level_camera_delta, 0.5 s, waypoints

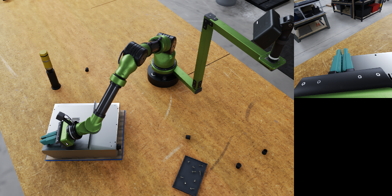R -411 908 571, -93 37 -7, -7 -1 100, 6. Camera 997, 0 75 66, 100 1 0

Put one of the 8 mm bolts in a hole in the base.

R500504500500500500494
